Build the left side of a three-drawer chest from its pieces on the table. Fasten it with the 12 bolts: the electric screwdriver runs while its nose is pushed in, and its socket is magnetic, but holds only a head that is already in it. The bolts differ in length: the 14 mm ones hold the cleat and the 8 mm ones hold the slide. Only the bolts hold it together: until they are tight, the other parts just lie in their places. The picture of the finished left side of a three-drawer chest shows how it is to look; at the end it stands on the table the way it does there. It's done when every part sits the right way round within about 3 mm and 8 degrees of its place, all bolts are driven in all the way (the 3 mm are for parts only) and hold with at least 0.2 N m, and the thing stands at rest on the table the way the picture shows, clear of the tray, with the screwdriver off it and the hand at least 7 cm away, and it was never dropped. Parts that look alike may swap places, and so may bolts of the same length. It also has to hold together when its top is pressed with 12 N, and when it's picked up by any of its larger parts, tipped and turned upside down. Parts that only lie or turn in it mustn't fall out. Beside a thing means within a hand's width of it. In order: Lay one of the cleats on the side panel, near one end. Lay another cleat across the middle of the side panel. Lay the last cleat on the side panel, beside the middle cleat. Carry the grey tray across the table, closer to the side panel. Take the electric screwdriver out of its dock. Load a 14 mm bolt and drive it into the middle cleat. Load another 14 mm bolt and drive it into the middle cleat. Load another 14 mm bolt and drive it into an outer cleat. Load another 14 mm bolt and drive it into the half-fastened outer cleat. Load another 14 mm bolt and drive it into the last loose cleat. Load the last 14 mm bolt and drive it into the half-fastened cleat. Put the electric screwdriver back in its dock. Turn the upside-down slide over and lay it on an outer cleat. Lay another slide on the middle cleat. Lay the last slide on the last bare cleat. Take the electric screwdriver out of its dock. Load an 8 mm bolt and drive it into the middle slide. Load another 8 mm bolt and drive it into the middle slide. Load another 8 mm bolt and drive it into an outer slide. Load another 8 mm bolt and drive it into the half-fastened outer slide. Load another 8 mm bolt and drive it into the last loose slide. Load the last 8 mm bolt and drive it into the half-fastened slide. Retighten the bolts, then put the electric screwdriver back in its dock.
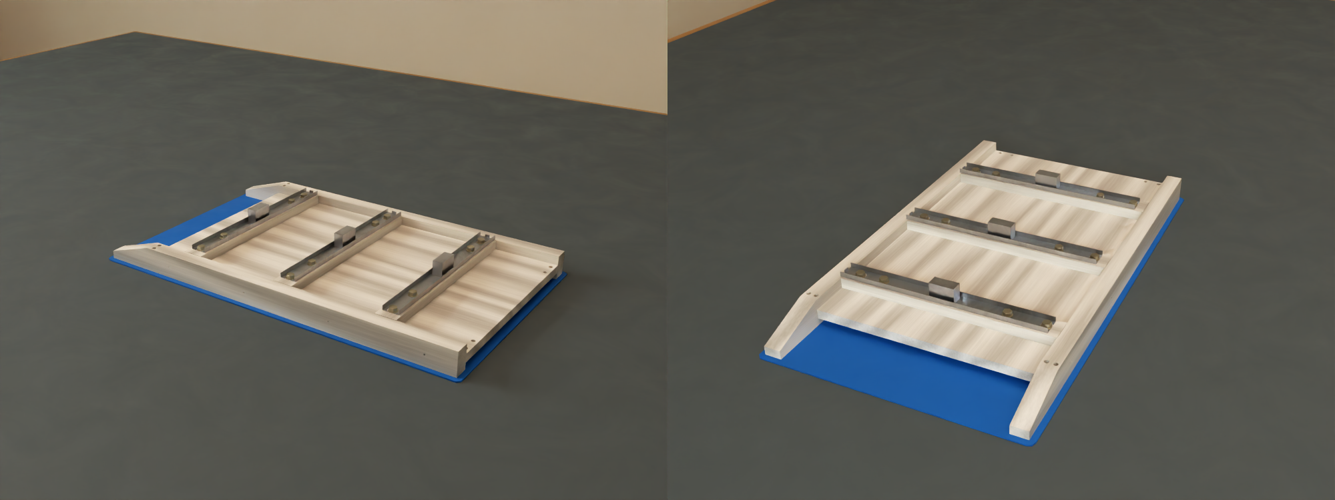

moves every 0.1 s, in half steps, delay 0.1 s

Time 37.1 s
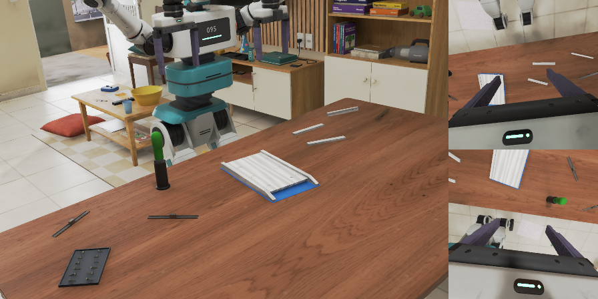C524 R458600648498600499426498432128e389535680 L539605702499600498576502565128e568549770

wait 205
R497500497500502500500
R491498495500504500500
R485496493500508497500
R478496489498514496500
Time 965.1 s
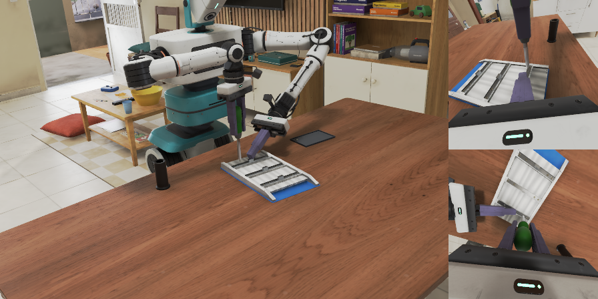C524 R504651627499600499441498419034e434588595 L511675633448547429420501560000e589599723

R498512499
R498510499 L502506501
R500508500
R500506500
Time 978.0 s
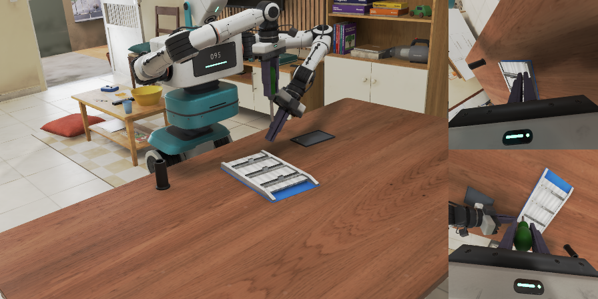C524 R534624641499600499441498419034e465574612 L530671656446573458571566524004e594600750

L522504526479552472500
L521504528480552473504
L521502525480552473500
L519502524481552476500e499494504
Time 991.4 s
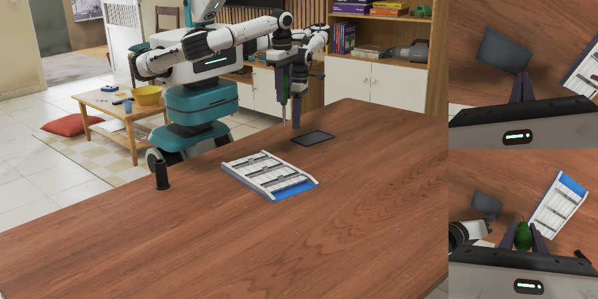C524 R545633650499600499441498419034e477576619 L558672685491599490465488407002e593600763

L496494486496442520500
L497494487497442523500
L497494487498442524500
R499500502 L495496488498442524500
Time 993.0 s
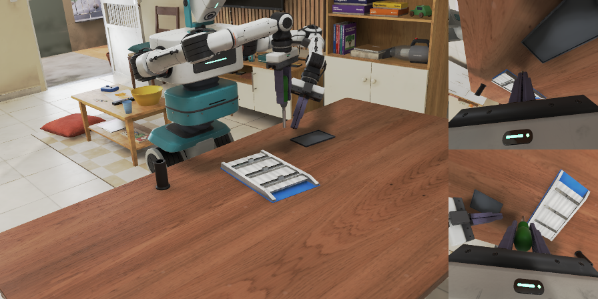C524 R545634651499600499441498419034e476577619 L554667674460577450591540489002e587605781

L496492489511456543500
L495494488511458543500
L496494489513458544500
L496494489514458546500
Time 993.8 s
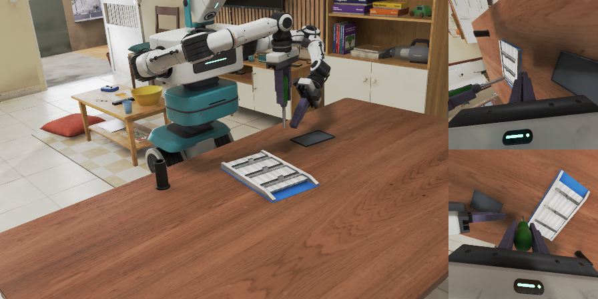C524 R545634651499600499441498419034e477577619 L553664669451559435533581548002e586605784

L496492492519466549500
L499492489519468549500
L499494489519470552500
L496492489518474554500
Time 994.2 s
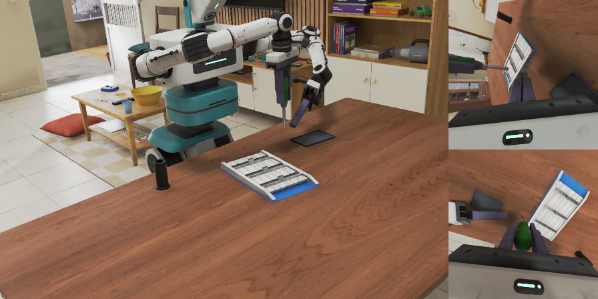C524 R545634651499600499441498419034e477577619 L552663667448549430487577562002e585606784

L498490490519474552500
L498490490521476553500
L498490490521478553500
L498492490521478553500
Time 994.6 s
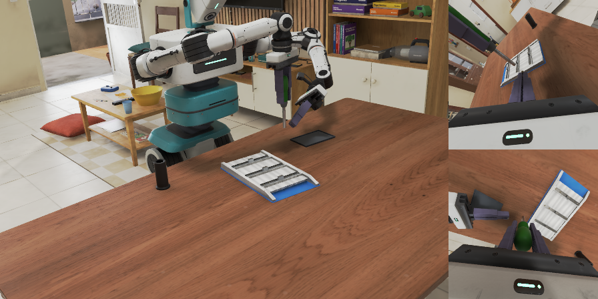C524 R545634651499600499441498419034e477577619 L552661665445537425447553566002e586608783

L496494486521480553500e500526497
L489502478520484551500
L480510468517488542500
L471518460511492527500e499554473
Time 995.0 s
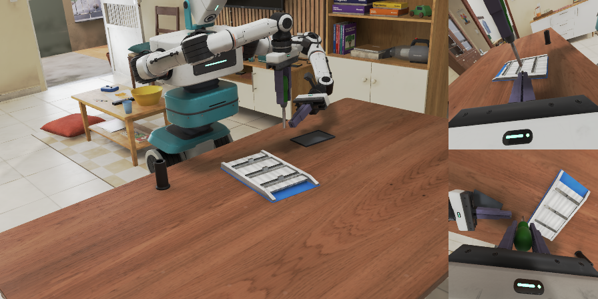C524 R545634651499600499441498419034e476578619 L551660662443528423425520563002e586614782

L469526462504496514500
L476522470e496540476
L484514479
hold
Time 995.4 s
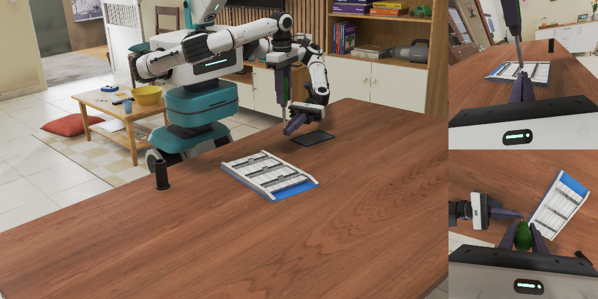C524 R545634651499600499441498419034e477578619 L545664653442523422420501560002e586624775

L498502499
L500500500
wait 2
L500500500502500501500
hold
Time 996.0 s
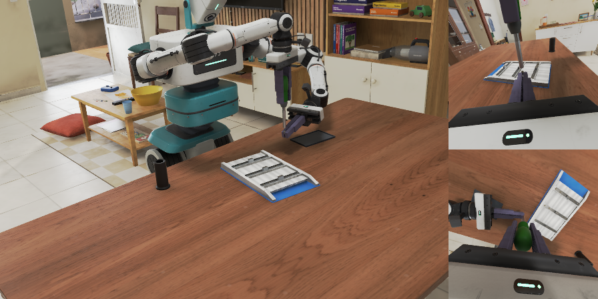C524 R545634651499600499441498419034e476578619 L544665652442523422420501559002e586625774

hold
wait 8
R500502500
R498508499
R498512499
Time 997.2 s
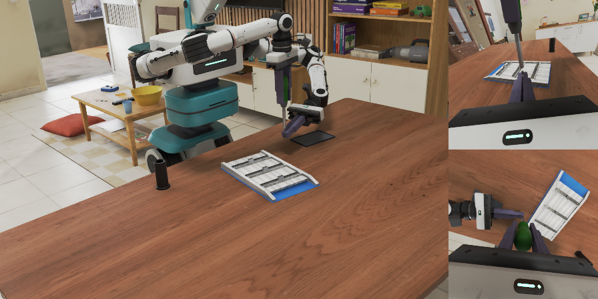C524 R545634651499600499441498419034e477578619 L544665652442523422420500559002e586625774

R498512499 L500498500
R498510499
R500506500
R501504498
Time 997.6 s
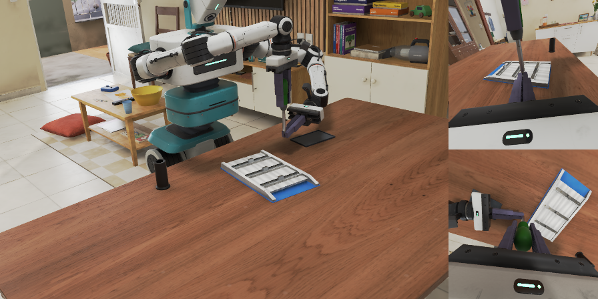C524 R545637650499600499441498419034e476579618 L544665652442524422420500559002e586625774

R503502497
hold
R502502501
R500502503
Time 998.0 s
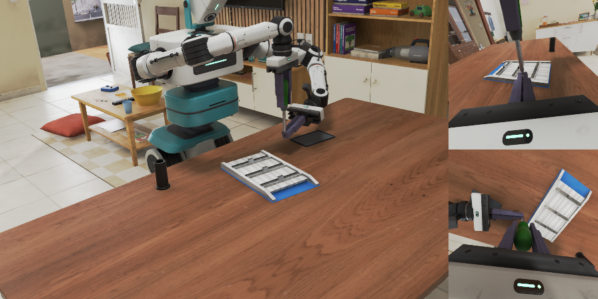C524 R545637650499600499441499419034e476579618 L544665652442524422419500559002e586625774

R499502504
hold
R496500502
R496500499
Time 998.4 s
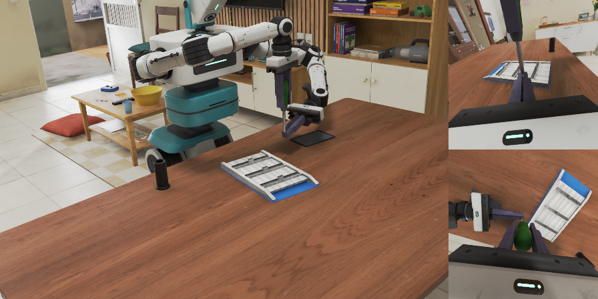C524 R545638650499600498441498419034e477579618 L544665652442524422420500559002e586625774

hold
R498502496
R500502497
R500500497
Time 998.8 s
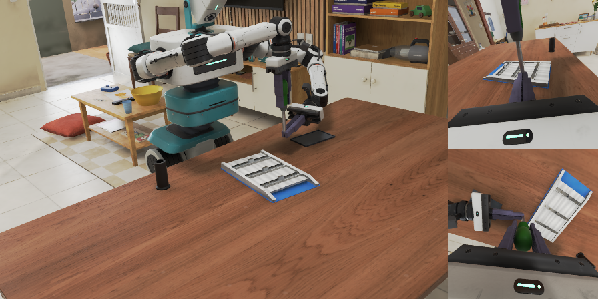C524 R545638650500600499441499419034e476579617 L544665652442524422420500560002e586625774

R501500498
hold
R500502503
R499506502
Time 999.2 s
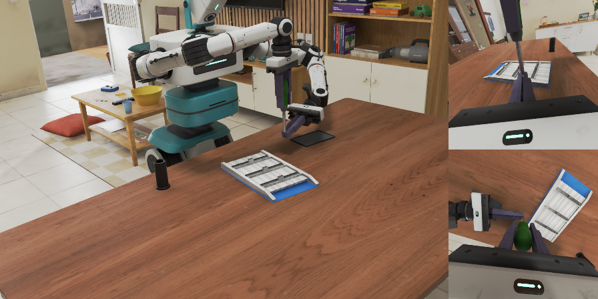C524 R545638650499600499441499419034e476580618 L544665652442524422420500559002e586625774

R499512502
R500512500
hold
hold
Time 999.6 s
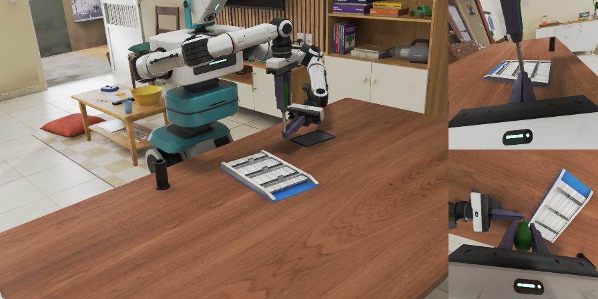C524 R545639650499600499441499419034e476580618 L544666652442524422420500559002e586625774

hold
R499502502
R500496500
R502494501
